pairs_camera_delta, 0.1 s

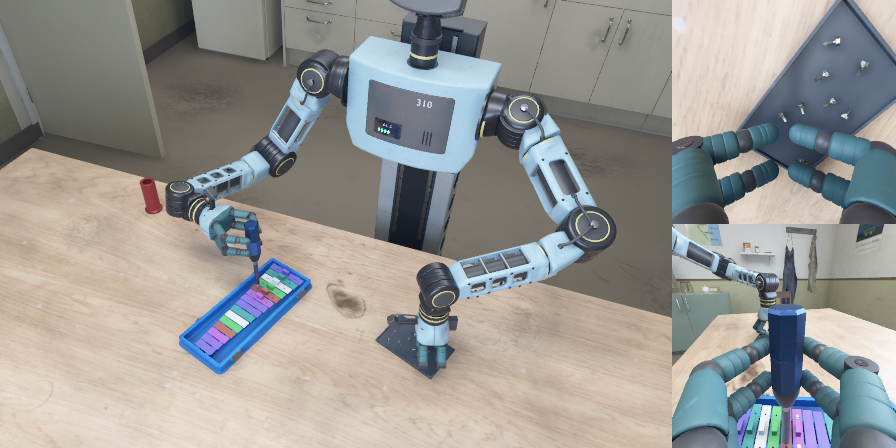R -185 37 1171, 82 43 -37, -56 54 -63, 22, tips 19 -17 129, 19 21 131, -19 21 131, -19 -17 129. L 199 280 1149, 4 74 67, 4 -67 74, 7, tips 19 12 109, 19 -12 109, -19 -12 109, -19 11 109. Base. Camera 987, 3 -74 -67

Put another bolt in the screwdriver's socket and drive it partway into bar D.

R: position x=+0 y=+0 z=-1 grip=-15 thumb thumb_x=+0 thumb_y=+22 thumb_z=-10 index index_x=+0 index_y=-39 index_z=-23 middle middle_x=+0 middle_y=-38 middle_z=-23 ring ring_x=+0 ring_y=+35 ring_z=-21 | L: position x=+0 y=+0 z=+0 rotation rx=+0.0 ry=-0.1 rz=-0.1 thumb thumb_x=+0 thumb_y=+0 thumb_z=+0 index index_x=+0 index_y=+0 index_z=+0 middle middle_x=+0 middle_y=+0 middle_z=+0 ring ring_x=+0 ring_y=+1 ring_z=+0 | base forward=+0 left=+0 turn_left=+0.0
